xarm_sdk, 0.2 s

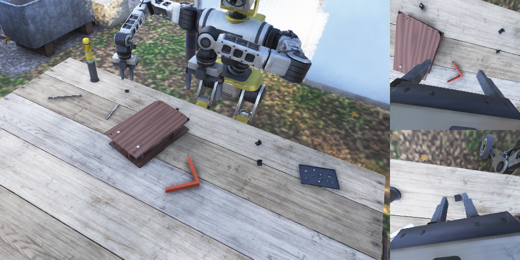R 231 -467 66, 0 -1 -100, -35 94 -1, 35. L 403 33 286, 0 0 -100, 0 100 0, 110. Base. Camera 1190 372 921, -65 -30 -70, -46 88 6
right.set_servo_cartesian([231.4, -467.0, 66.3, -179.6, -0.3, -159.7])
right.set_gripper_position(272)
left.set_servo_cartesian([402.9, 32.8, 285.8, -179.9, 0.2, -180.0])
left.set_gripper_position(850)
base.move(0.0, 0.0, 0.0)

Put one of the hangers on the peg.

right.set_servo_cartesian([231.1, -467.0, 66.1, -179.7, -0.2, -159.8])
right.set_gripper_position(233)
left.set_servo_cartesian([402.8, 32.7, 285.8, -180.0, 0.2, -180.0])
base.move(-0.2, 0.0, 0.0)
